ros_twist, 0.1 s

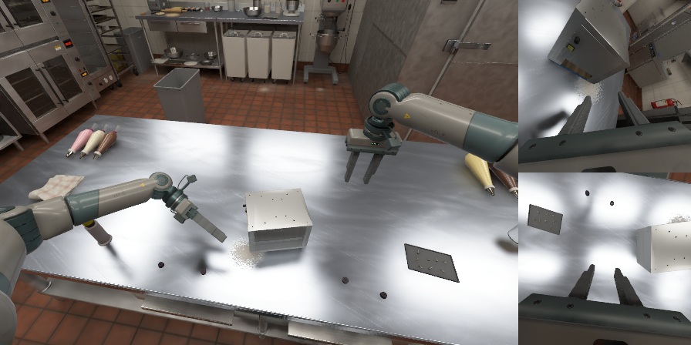R 679 -217 249, 0 -1 -100, 1 100 -1, 47. L 498 196 94, -27 -81 -52, -54 -32 78, 64. Camera 138 14 751, 71 11 -69, 15 -99 0

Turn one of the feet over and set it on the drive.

right_twist: {linear: {x: 0.000, y: 0.000, z: 0.000}, angular: {x: 0.00, y: 0.00, z: 0.00}}
right_gripper: {position: 0.047}
left_twist: {linear: {x: -0.087, y: 0.029, z: -0.056}, angular: {x: 0.70, y: -0.61, z: -0.64}}
left_gripper: {position: 0.059}
